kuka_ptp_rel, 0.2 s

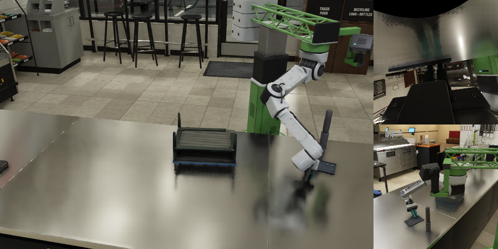R joints 67 85 -117 84 141 -91 56, 665 -167 21, -53 66 -53, -78 -62 0, 11. Torso joints 346. Base. Camera 1852 -1168 965, -85 26 -45, 30 95 -1

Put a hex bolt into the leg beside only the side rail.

GRIP(0.2)
